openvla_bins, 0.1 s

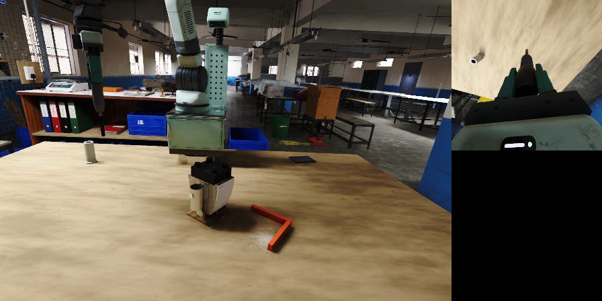R -393 -219 692, -4 94 33, 55 29 -78, 37. Camera 413, 4 -95 -32

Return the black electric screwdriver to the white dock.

114 125 139 127 134 129 0
